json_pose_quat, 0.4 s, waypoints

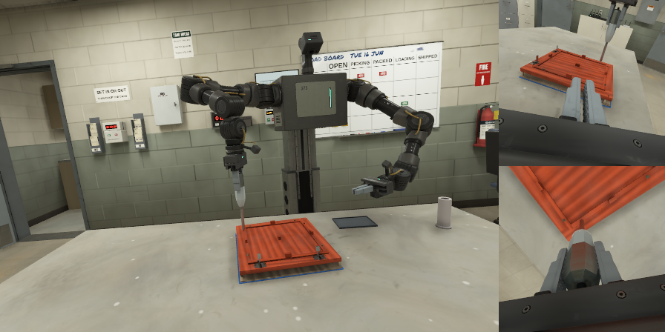R 424 -473 218, 1 1 -100, 89 -46 0, 34. L 490 -37 151, 11 -99 -7, -99 -11 0, 6. Base. Camera 1255 -586 428, -97 18 -16, 20 98 -9
{"right": {"position": [0.424, -0.473, 0.218], "rotation": [0.002, -0.854, -0.520, -0.006], "gripper": 0.034}, "left": {"position": [0.490, -0.037, 0.151], "rotation": [0.454, 0.544, -0.489, 0.508], "gripper": 0.006}, "base": [0.000, 0.000, 0.000]}

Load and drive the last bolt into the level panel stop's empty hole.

{"right": {"rotation": [0.001, -0.854, -0.520, -0.006], "gripper": 0.024}, "left": {"position": [0.490, -0.036, 0.151], "rotation": [0.454, 0.544, -0.489, 0.509], "gripper": 0.008}}
